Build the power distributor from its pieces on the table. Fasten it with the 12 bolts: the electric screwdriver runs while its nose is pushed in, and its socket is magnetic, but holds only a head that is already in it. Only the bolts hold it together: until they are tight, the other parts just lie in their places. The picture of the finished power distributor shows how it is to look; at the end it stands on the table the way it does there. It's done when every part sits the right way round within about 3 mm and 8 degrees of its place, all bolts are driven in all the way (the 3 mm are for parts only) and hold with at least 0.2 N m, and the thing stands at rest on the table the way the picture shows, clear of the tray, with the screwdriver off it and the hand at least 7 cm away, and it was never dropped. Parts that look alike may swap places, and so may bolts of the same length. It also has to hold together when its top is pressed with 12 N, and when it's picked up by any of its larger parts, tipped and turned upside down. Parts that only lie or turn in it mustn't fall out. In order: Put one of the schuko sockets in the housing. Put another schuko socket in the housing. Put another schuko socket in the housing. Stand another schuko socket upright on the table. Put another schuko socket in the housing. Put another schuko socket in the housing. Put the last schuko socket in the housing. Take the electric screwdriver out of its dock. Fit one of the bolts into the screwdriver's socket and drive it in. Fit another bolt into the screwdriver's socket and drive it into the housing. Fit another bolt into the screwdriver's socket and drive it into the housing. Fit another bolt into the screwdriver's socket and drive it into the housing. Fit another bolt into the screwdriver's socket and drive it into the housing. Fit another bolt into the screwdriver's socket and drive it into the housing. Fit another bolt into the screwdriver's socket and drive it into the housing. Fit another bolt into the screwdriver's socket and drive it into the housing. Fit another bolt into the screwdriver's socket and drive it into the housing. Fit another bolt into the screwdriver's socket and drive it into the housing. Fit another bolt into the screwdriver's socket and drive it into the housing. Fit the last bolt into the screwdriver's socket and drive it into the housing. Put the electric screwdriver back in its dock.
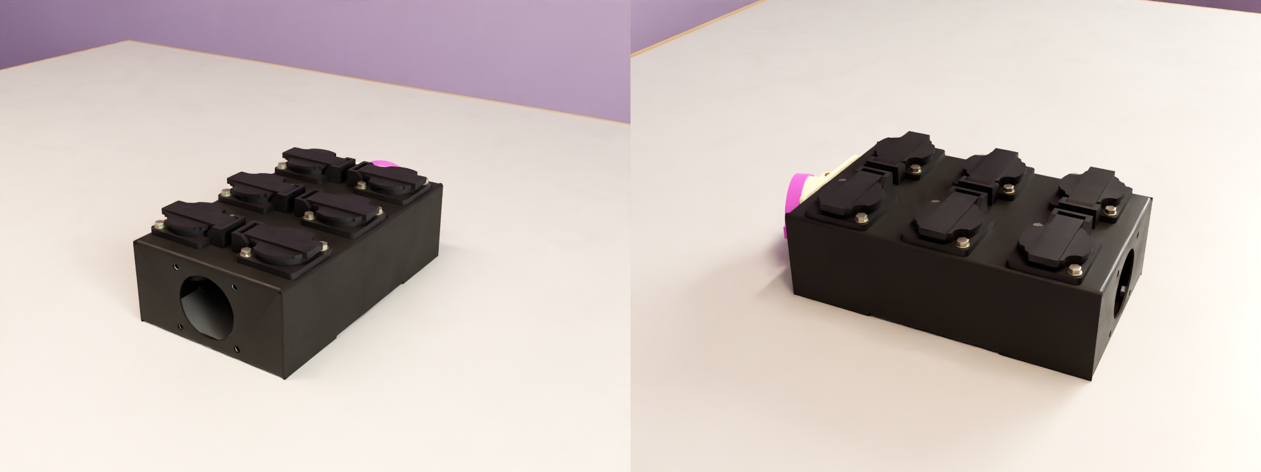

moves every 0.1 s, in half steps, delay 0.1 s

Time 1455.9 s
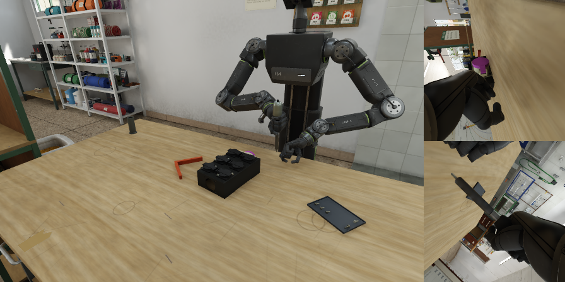C525 R547593465444520420583516446000t530553586i516530560m505526563r493522560l482523558e516594575 L578639474481572433597502475006t514474591i515447592m505463562r491466554l482467548e682593502

R376488485490532507500 L516494414544430495500l500500501
R372496485490532507500 L516494414544430499500l500500501e461514484
R370500487490534507500 L514492412545430504500l500500501
R383500487493530508500 L518492410543430508500
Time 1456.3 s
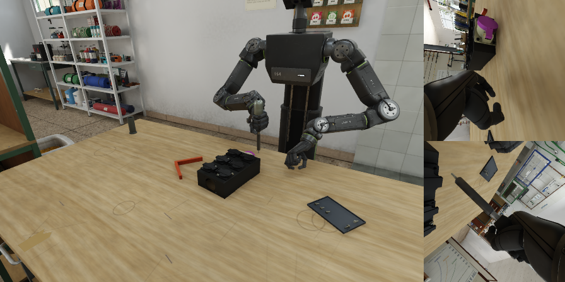C525 R527592463431514429573516433000t530553586i516530560m505526563r493522560l482523558e514593577 L581639461503586449599503511006t514474591i515447592m505463562r491466555l482467549e675595500

R406502490495524506500 L519494408543430511500
R438500494496516505500 L522494409541430515500
R469500498r497515486 L524494408537430520500
L525494407535430524500
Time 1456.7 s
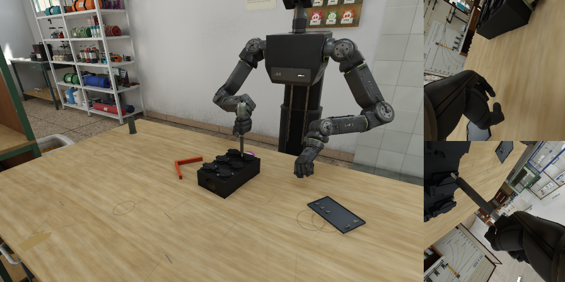C525 R514592461423510437564516425000t530553586i516530560m505526563r493522560l482523558e514593577 L584639446512596475586503551006t514474591i515447592m505463562r491466555l482467550e669597498

L528494407533430528500
Rr498515485 L528494410531430532500
L528496410528430534500
L526496411523430535500
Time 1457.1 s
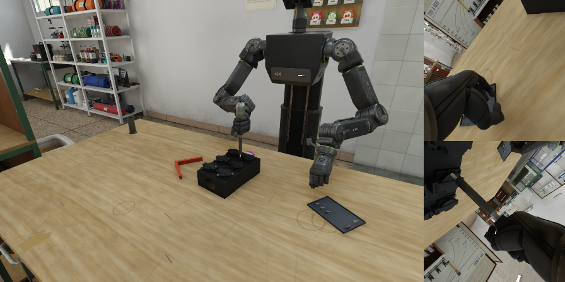C525 R514592461423509437564516425000t530553586i516530560m505526563r492522560l482523558e514593577 L589638429497600499554502584006t514474591i515447592m505463562r491466555l482467550e663598496

L526496414520430537500
L527498415514430539500
L528500417511430542500
L525506429508440534500
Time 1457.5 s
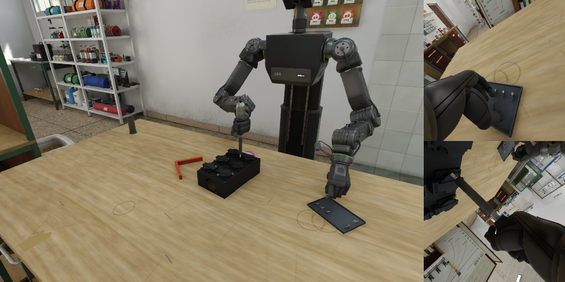C525 R514592461423509437564516425000t530553586i516530560m505526563r492522560l482523558e514593577 L592638417477597505521500598006t514474591i515447592m505463562r491466555l482467550e656599496

Rr499515485 L517514450503458525500
R500498503 L510518473500476513500
hold
L502506499498496501500
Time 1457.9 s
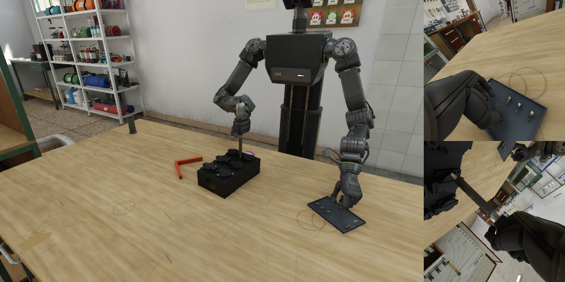C525 R514592461423509437564516425000t530553586i516530560m505526563r493522560l482523558e514593577 L594640410465594501502499600006t514474591i515447592m505463562r491466555l482467550e652600496

hold
hold
hold
Rr498515485
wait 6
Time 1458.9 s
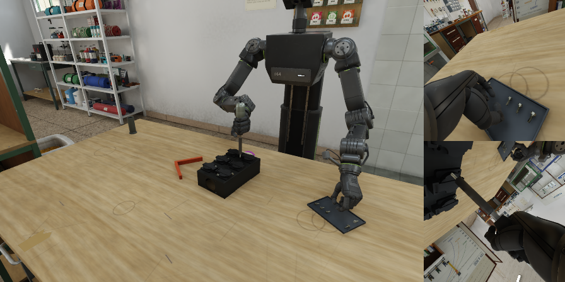C525 R514592461423509437564516425000t530553586i517530560m505526563r493522560l482523558e514593577 L594641410465594501501500600006t514474591i515447592m505463562r491466555l482467550e651600496

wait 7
Ri501507485
hold
Rr497515485
hold
hold
hold
Rr498515485
hold
hold
hold
hold
Rr499515485
hold
hold
hold
hold
hold
Rm499512484
hold
hold
Ri500508485
hold
Rm500512484r498515485
hold
Rl498511480
hold
hold
hold
hold
hold
Rl499512479
hold
hold
hold
Rr497515484
Rm500512484
hold
Rr498515485l499512479
hold
hold
hold
hold
Ri501507485r499515485
hold
hold
hold
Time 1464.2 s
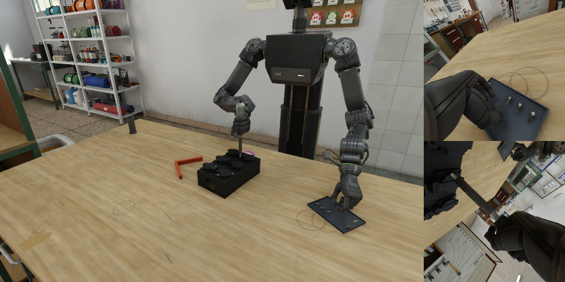C525 R514592461423509437564516425000t530553586i517530560m505526563r493523560l482523558e514593577 L594641410465594501501500600006t514474591i515447592m505463562r491466555l482467550e651600496

hold
hold
hold
hold
hold
Rr498515485
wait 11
Rl499512478
hold
hold
hold
hold
hold
Rr498515486
hold
hold
hold
hold
hold
hold
R496498495500502503500
R489496478500502513500
R481496464499502523500i500508485
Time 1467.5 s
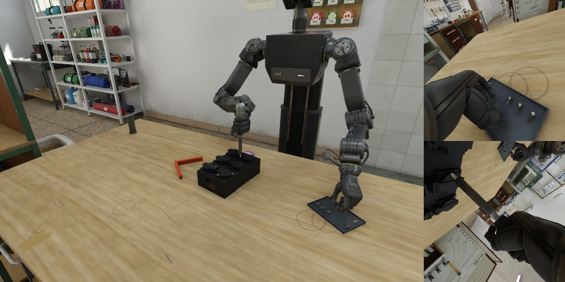C525 R513592461423508437563517424000t530553586i517530560m505526563r493523560l482523558e515593576 L594641410465594501501500600006t514474591i515447592m505463562r491466555l482467550e651600496

R475500456500502530500r498515485
R478506464500502527500
R486516478500502517500
R494520492
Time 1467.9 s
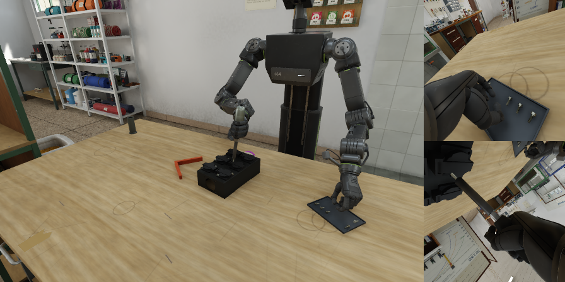C525 R510592454421496438559526423000t530553586i516530560m505526563r493522560l482523558e517592571 L594641410465594501501500600006t514474591i515447592m505463562r491466555l482467550e651600496

R497516500
R501510502500500500500
R501504502
hold
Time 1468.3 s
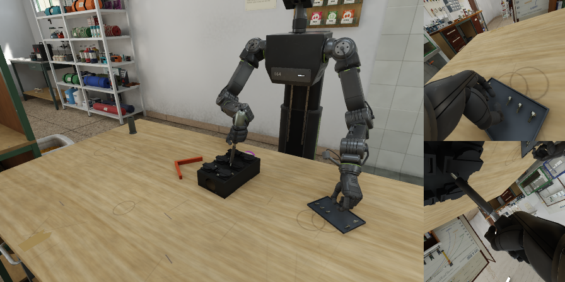C525 R509595453421494439558528423000t530553586i516530560m505526563r493522560l482523558e519593571 L594641410465594501501500600006t514474591i515447592m505463562r491466555l482467550e651600496

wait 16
Ri501507485l498511479
hold
hold
Rr498515484
hold
Rl499512479
Rr498515485
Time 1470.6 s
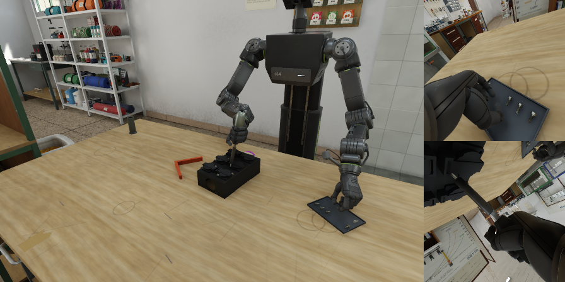C525 R509595453421494439558528423000t530553586i517529560m505526563r493522559l482523558e519593571 L594641410465594501501500600006t514474591i515447592m505463562r491466555l482467550e651600496

hold
hold
Rl499512478
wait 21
Ri500508486r498515486
hold
Rl499512478
hold
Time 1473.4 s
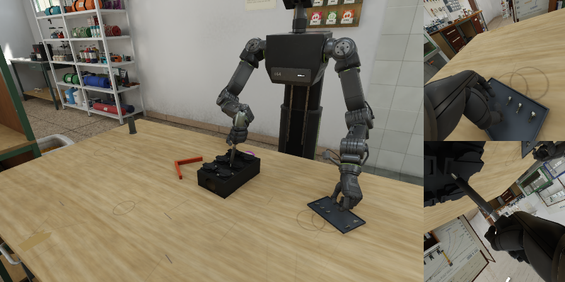C525 R509595453421494439558528423000t530553586i517530560m505526563r493522560l482523558e519593571 L594641410465594501501500600006t514474591i515447592m505463562r491466555l482467550e651600496

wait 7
Ri501507485r499515485
hold
hold
hold
hold
Rr498515485
hold
hold
hold
Rl499512479
Ri500507485
hold
hold
Rr497515485
hold
hold
hold
hold
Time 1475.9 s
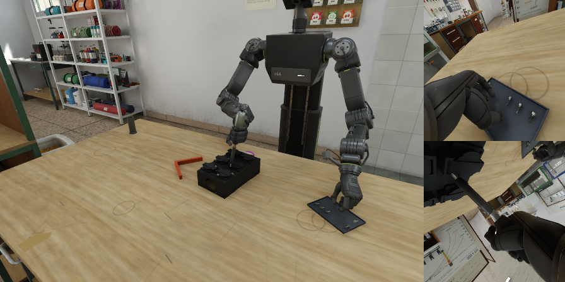C525 R509595453421494439558528423000t530553586i516530560m505526563r493522560l483523558e519593571 L594641410465594501501500600006t514474591i515447592m505463562r491466555l482467550e651600496

hold
hold
Rr499515485
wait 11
Rl498511479
hold
hold
R500500503
Rr498515484
Ri501507485
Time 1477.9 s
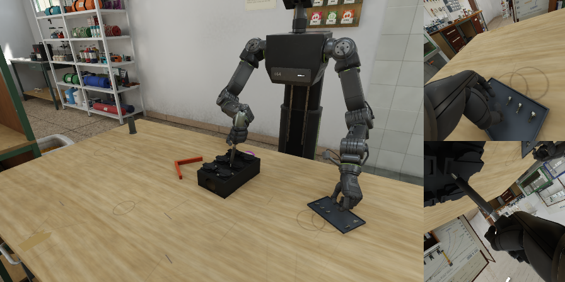C525 R509596453421494439558528423000t530553586i516530560m505526563r493522560l482523558e519594571 L594641410465594501501500600006t514474591i515447592m505463562r491466555l482467550e651600496

R502500503l499512479
hold
R504502502
R504502502
R504500502
